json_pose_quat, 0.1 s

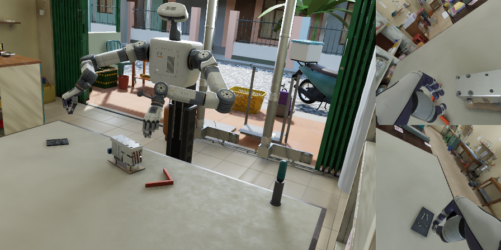R 568 -319 188, 0 0 -100, 79 -62 0, 0, tips 15 41 124, 17 51 125, 6 44 66, -10 41 58, -21 41 53. L 548 201 192, -1 0 -100, -96 -27 1, 16, tips 15 -31 124, 24 -62 125, 6 -62 125, -10 -40 66, -21 -39 59. Base. Camera 1743 1059 778, -83 -45 -34, -50 86 9
{"right": {"position": [0.568, -0.319, 0.188], "rotation": [0.001, 0.899, 0.438, -0.001], "gripper": 0.000, "thumb": [0.015, 0.041, 0.124], "index": [0.017, 0.051, 0.125], "middle": [0.006, 0.044, 0.066], "ring": [-0.010, 0.041, 0.058], "little": [-0.021, 0.041, 0.053]}, "left": {"position": [0.548, 0.201, 0.192], "rotation": [0.004, 0.798, -0.603, -0.003], "gripper": 0.016, "thumb": [0.015, -0.031, 0.124], "index": [0.024, -0.062, 0.125], "middle": [0.006, -0.062, 0.125], "ring": [-0.010, -0.040, 0.066], "little": [-0.021, -0.039, 0.059]}, "base": [0.000, 0.000, 0.000]}

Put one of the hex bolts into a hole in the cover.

{"right": {"position": [0.577, -0.328, 0.187], "rotation": [0.001, 0.932, 0.362, -0.001], "thumb": [0.016, 0.051, 0.120], "index": [0.019, 0.040, 0.121], "middle": [0.006, 0.044, 0.064], "ring": [-0.010, 0.042, 0.056], "little": [-0.021, 0.041, 0.051]}, "left": {"thumb": [0.015, -0.031, 0.125], "ring": [-0.010, -0.040, 0.065]}}
